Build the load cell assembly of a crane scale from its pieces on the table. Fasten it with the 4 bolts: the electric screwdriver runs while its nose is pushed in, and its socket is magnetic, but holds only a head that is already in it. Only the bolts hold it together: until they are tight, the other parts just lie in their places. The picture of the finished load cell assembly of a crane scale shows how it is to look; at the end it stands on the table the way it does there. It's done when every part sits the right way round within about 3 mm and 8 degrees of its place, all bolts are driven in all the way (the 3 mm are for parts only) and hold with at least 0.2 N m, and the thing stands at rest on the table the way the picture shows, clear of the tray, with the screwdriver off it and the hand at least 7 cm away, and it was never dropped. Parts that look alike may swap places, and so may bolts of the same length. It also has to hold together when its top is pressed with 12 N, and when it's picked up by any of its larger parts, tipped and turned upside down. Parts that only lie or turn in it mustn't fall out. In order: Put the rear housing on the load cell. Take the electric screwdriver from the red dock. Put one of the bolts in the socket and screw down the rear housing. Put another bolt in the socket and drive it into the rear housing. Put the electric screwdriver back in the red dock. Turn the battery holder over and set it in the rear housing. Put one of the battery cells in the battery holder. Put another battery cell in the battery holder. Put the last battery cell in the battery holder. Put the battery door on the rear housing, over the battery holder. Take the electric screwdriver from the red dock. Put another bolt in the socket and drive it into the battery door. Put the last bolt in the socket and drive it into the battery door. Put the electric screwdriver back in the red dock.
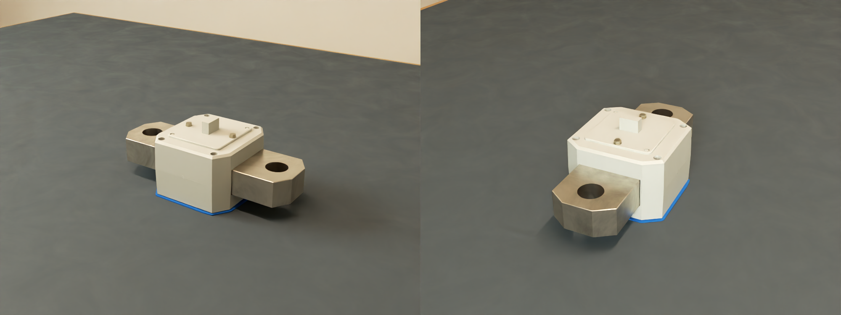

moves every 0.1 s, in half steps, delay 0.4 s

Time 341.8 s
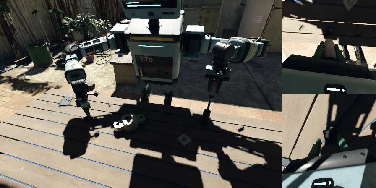C534 R406666447500600500554500416052e381585515 L590617430499600500410500544033e656573469

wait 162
L500506500
L499528498
L498554499
L498570499
L498576499
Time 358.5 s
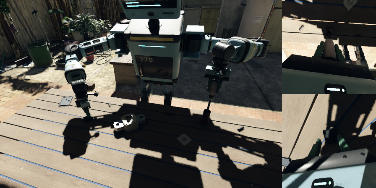C534 R406666447500600500554500416052e381585515 L590617430500600500410500544033e656573469

L500570500
L501554502
L501528502
hold
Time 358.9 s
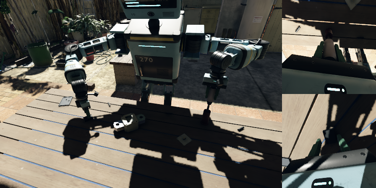C534 R406666447500600500554500416052e381585515 L590629429500600500410500544033e656575469

hold
hold
hold
hold
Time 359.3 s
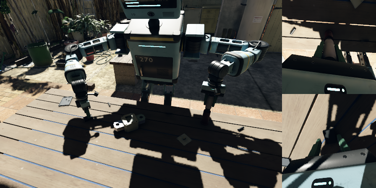C534 R406666447500600500554500416052e381585515 L590639429500600500410500544033e656577469

L500500500
L500504500
L501508502
L501508502
L500506500
L499506498
L500508500
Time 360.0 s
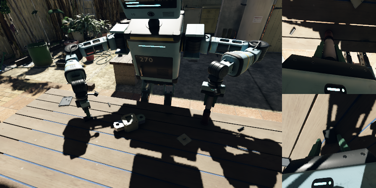C534 R406666447500600500554500416052e381585515 L590640429500600500410500544033e656577469

L500508500
L498506501
L500498500
hold
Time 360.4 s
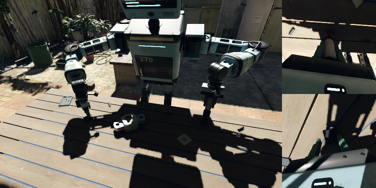C534 R406666447500600500554500416052e381585515 L590642429500600500410500544033e656577469

hold
hold
hold
hold
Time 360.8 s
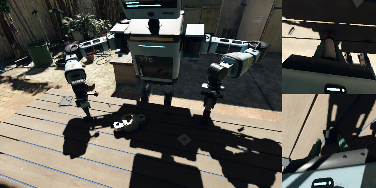C534 R406666447500600500554500416052e381585515 L590642429500600500410500544033e656578469

hold
hold
L498500499500500500519
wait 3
L501496502
L501474502
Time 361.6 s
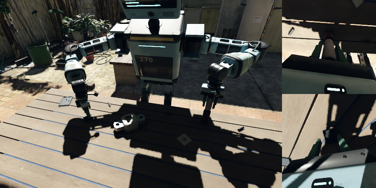C534 R406666447500600500554500416052e381585515 L590642429500600500410500544048e656578469

L500448500
L502424499
L502412501
L502422501
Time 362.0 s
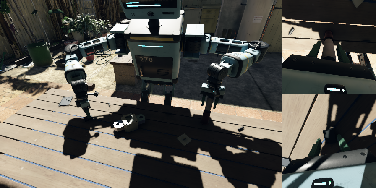C534 R406666447500600500554500416052e381585515 L590641429500600500410500544052e656578469

L501446502
L500474500
L500494500
hold
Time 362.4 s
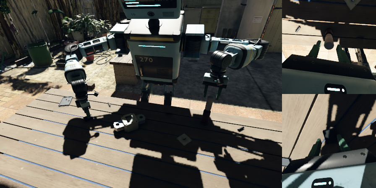C534 R406666447500600500554500416052e381585515 L590625430499600499410500544052e656575470

hold
hold
hold
hold
hold
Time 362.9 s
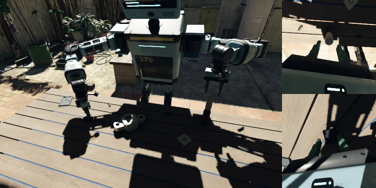C534 R406666447500600500554500416052e381585515 L590620430500600500410500544052e656574469

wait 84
R499512498
R498526494
R498530494
R499526496
R500518500
hold
hold
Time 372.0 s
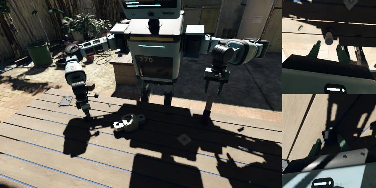C534 R406670446500600500554500416052e382586514 L590620430500600500410500544052e656574469

R500500500500500500460
R500500500500500500460
R500500500500500500460
R500500500500500500490
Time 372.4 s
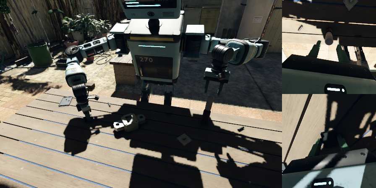C534 R406673446500600500554500416052e383588513 L590620430500600500410500544052e656574469

R500500500500500500490
R500500500500500500490
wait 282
R503488497 L493494490501506502500
R509464495 L480486468498518507500
R518440491499502498500 L463476446494530514500
R528422490501502496500 L449466432493542519500
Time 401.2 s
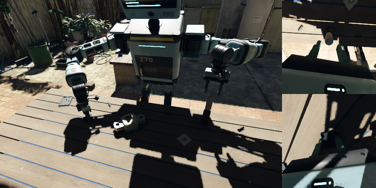C534 R406673446500600500554500416037e383588513 L590620430500600500410500544052e656574469

R541414484502506487500 L438460422492548523500e465498444
R557418475506514471500e503476482 L433462421493548527500
R568428470506518457500 L424464433494546531496
R572438467503520447500 L408468450499540538500
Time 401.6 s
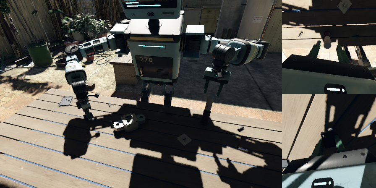C534 R408666445501600500554499416037e382585513 L586617423494600498417496555052e654575465

R573450471502520443500 L395476468502530543494
R570452469500518442500 L386480487505520546500
R568454470496516443500 L385486504508512548494
R566452470492514444500 L387490514510506547500
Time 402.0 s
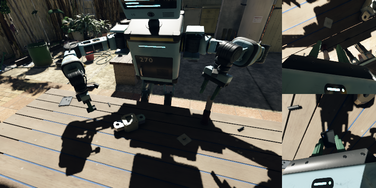C534 R420648440520598502545492411037e383581511 L571608407474596500444485581048e645574453

R564450471491514446500 L389492518513500546493
R562448469489512447500 L390492517515498546500
R562448469485508448500e506530500 L392490517517498543494
R562448469481506449500 L392490517519496542500
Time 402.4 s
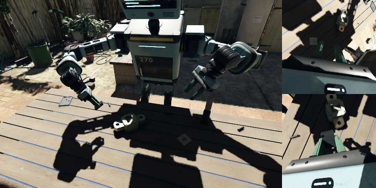C534 R435637433559581497526477406037e383585510 L547604404444582510467467588036e637579444

R560448470480506452500 L393488519520492540494
R558448471478504454500 L395488518521490538500
R559448473475500455500 L397490519520492534497e446542485
R559450473471500458500 L401498518517494524500
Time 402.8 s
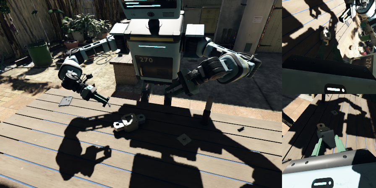C534 R451624426587546484504461408037e385593510 L520601407418554518483447583023e627590438

R557452473472498460500 L417504516510494514500
R557454473470496463500 L436510517506496507500
R553454474470496469500 L460506512
R542462479477496478500 L483504505
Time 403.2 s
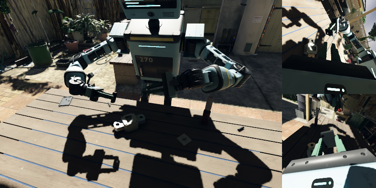C534 R462614420596515478488449415037e389601507 L500599411407531520494433574014e618598435

R526476488485496486500
R511490495
hold
hold
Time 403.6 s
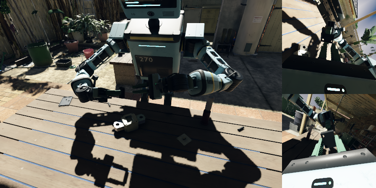C534 R474603414597483480474436427037e400613499 L485600414405524519496429570014e608601432

R500500500
hold
hold
hold
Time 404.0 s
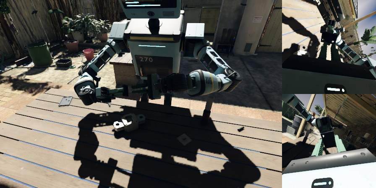C534 R478600412596476483471433431037e404616496 L485600414405524519496429570014e608601432

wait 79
L490498495
L478494488500498500500
L470496490
L470502496
L473506500
L476506503
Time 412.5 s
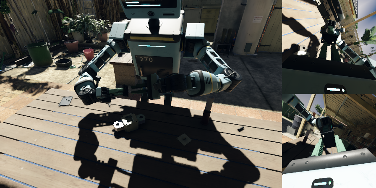C534 R478600412596476483471433431037e404616496 L484600413405524518496429570014e607601431

L484504503
L494502502500500500517
hold
hold
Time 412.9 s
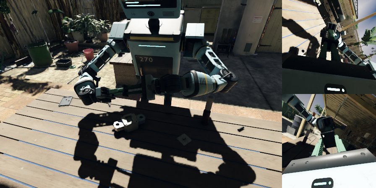C534 R478600412596476483471433431037e404616496 L477600412405524518496429570014e601601430

hold
hold
hold
hold
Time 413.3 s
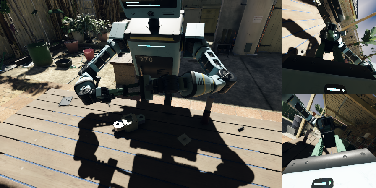C534 R478600412596476483471433431037e404616496 L476601413405524518496429570028e600601429

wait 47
R500498500499500498514
hold
hold
hold
hold
hold
R498502501 L502498499
R487506504 L516496497498500501500
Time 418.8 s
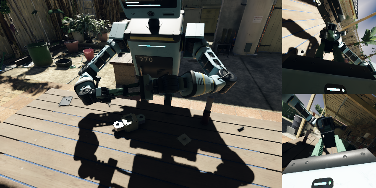C534 R478600412596476483471433431037e404616496 L476601413405524518496429570028e600601429

R469510507e483494513 L532494495497504497500
R454518515504502505500 L533504499490516486500
R451528525509504510504 L521516506478530473500
R456542542520506517500 L510526512470538463500
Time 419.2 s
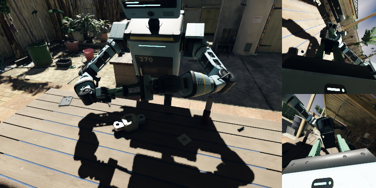C534 R478600412595476483471433431051e404616496 L476601412405524518496429570028e600601429

R467552558527508528500 L506532513469540457500
R473558564531508535500 L503534512468540455500
R473560566531506537500 L503536510466540456500
R473558564528504540500 L503538510467544459500
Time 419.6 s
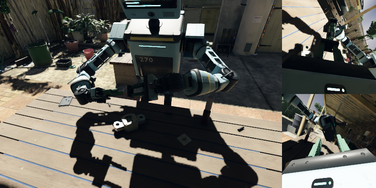C534 R469604416596480481472435430054e398614502 L482602413410535526497436577028e601597428

R471558565527504542500 L505538511467548464500
R469558565525502545500 L503536512468554470500
R471558567524498547504 L501536510472558475500
R473558570523496550500e484448530 L501536510476560482500
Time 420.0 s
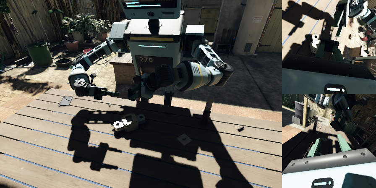C534 R462618431596512474483448416055e384602520 L483611415441572537508459591028e584583423

R471558571521496550500 L500534508477560486500
R468556570517494551500 L500530508479562492500
R466560570516492554500 L498532509481562493500
R462558569514490554500 L496530507482562497500
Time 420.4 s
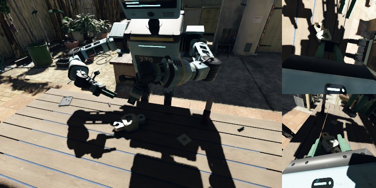C534 R456629443587543477496459409059e380593527 L484618418470588537534474590028e572579423

R459556568512488555500 L495528506485562500500
R461554567508486556500 L495528506488562501500
R463552565506484557504 L495528506488562501500
R461554566504482555500 L496530507490562503500
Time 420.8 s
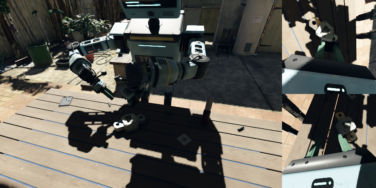C534 R448643461561579489515475404059e378585533 L484626420495595529574484565028e559577425

R460556562501482552497 L494528508492562502500
R471554544500486537500e503514489 L494528508493562504500
R485546521500492521500 L492528509493562506500e490502503
R496528507 L492528507493562506500
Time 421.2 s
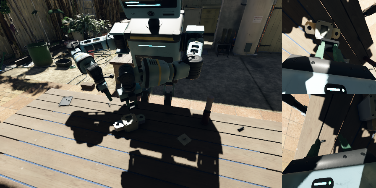C534 R441654474529596498531489405063e378585534 L483631421505598521595489531028e555578427

R499512502 L491526505493562506500
L490530509496562507500
L490530509496562507500
L490530507496560507500
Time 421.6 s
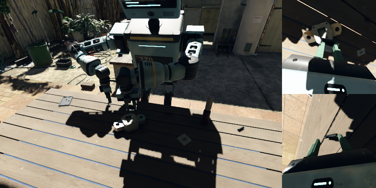C534 R435665483502600499542499409060e378588532 L481638423510599512599492485028e552580428

L490532507498562509500
L490532509498560509500
L490534509500556508500
L492536509500542506500
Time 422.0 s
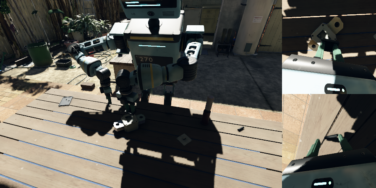C534 R434666483501600499542499409060e378589532 L479645424507600503577496437028e551582428

L493536506499524504500
L497524505
L498510501500502500500
L500502500
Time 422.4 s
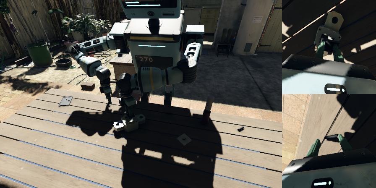C534 R434666483501600499542499409060e378589532 L477651426502600500548499412028e552585428

hold
hold
hold
hold
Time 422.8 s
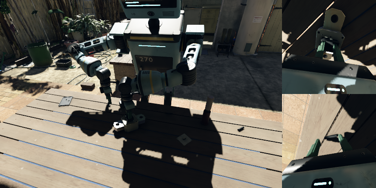C534 R434666483501600500542499409060e378589532 L476656427500600500537500407028e552588429

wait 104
L499504498
L499508498
hold
L500502500
hold
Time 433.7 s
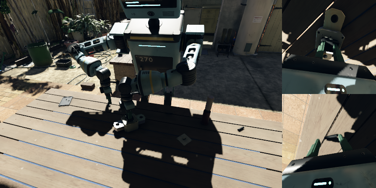C534 R434666483501600500542499409060e378589532 L476656427500600500538500407028e552588429

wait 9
L501502502
hold
L500506500
L500508500
L500510500
